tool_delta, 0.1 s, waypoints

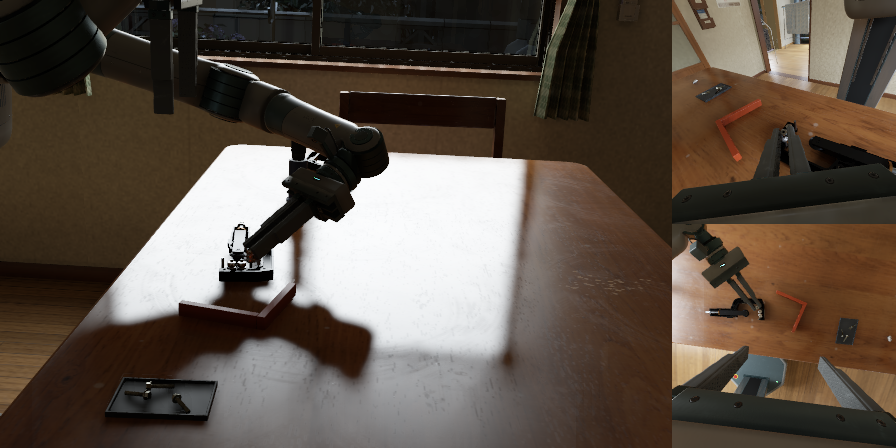R -210 182 1076, 0 100 0, -5 0 -100, 128. L -110 440 1194, -68 51 -53, -61 -1 79, 13. Base. Camera 490, 1 31 95, 100 -4 0

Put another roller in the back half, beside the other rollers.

R500500500 L494501505500500500487 B500500500
